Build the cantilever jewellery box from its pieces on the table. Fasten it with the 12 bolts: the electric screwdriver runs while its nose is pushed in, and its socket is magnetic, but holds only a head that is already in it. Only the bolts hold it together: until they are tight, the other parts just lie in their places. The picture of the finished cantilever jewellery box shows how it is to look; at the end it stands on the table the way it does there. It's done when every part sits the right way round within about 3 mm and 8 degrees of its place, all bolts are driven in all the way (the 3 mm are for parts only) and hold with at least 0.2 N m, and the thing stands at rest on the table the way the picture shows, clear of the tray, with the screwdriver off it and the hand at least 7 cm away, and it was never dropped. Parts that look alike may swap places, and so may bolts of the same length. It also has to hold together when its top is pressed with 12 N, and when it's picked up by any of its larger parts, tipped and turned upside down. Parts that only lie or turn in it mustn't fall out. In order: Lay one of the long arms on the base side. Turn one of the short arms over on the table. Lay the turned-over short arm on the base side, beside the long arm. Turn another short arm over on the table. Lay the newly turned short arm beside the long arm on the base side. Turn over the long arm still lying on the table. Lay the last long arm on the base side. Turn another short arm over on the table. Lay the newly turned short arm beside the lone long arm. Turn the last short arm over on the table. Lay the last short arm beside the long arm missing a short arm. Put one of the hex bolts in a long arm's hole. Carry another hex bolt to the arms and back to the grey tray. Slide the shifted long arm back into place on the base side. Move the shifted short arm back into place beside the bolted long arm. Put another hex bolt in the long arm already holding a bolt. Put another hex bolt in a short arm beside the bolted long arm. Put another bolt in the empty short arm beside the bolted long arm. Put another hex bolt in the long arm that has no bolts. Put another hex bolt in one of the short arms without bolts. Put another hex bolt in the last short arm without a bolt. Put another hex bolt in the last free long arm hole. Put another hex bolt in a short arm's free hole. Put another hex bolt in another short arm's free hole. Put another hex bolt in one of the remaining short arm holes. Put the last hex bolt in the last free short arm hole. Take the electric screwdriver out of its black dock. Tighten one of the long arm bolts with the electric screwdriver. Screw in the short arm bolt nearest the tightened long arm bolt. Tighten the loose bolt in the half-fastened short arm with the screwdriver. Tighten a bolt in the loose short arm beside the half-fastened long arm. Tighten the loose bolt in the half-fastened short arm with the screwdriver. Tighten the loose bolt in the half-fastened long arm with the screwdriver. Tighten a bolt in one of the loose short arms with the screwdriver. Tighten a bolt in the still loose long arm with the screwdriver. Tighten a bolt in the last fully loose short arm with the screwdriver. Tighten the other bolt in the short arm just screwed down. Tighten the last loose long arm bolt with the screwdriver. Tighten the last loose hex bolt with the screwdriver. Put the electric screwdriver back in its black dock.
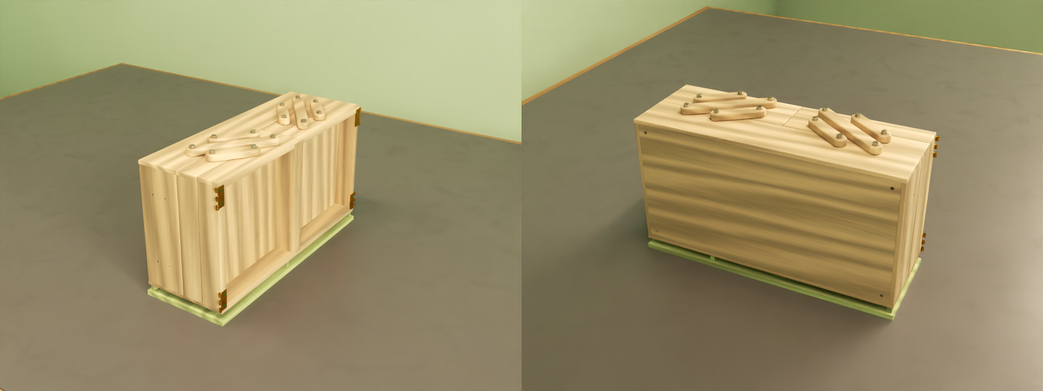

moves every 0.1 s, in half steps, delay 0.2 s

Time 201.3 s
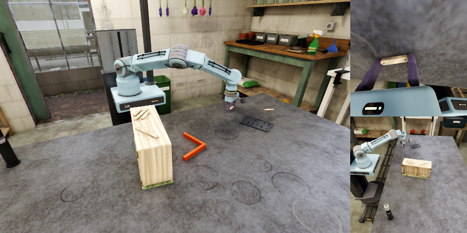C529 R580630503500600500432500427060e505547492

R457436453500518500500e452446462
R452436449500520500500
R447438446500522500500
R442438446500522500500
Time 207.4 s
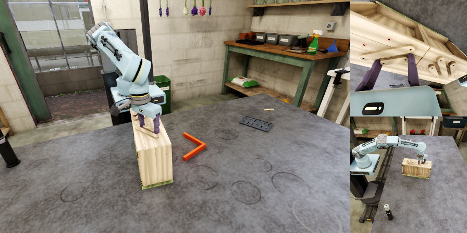C529 R470590392500600500421500562060e426520458

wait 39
R500502500500500500505
hold
hold
hold
R500494500
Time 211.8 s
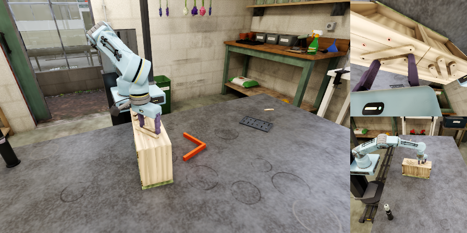C529 R470590392501600500421500562065e426520458

R497480501
R496468503e495490506
R497468501
R498476499
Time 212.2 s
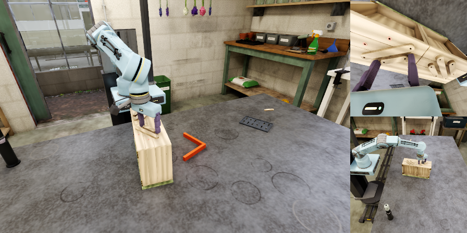C529 R470587392500600500421500562065e426519459

R502482501
R500490500
hold
hold
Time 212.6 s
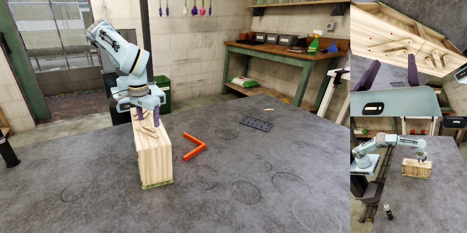C529 R470582392501600500421500562065e426518460

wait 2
B500501500
B500506500
B500514500
B500522500
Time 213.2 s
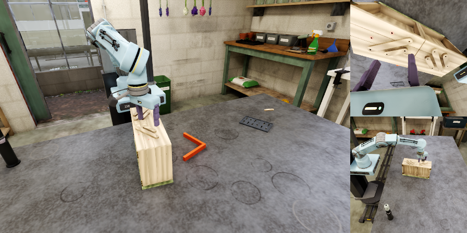C529 R470582392501600500421500562065e427518460

B500529500
B500535500
B500541500
B500548500
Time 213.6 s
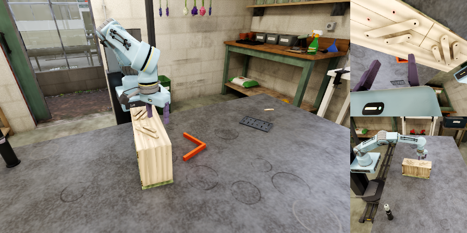C529 R481582397501600500421500562065e437518465

B500553499
B500558499
B500561500
B500564500
